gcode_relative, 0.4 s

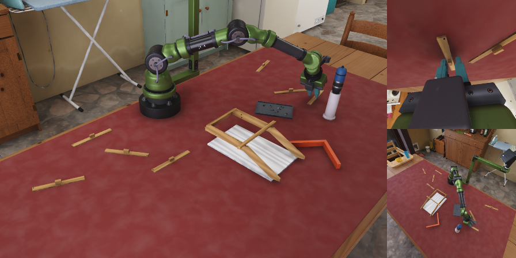R 390 527 30, -7 49 -87, -99 -15 -1, 20. Camera 985 -755 771, -59 56 -58, 69 73 1

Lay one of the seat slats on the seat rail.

G91 G1 X-0.9 Y-0.5 Z0.7
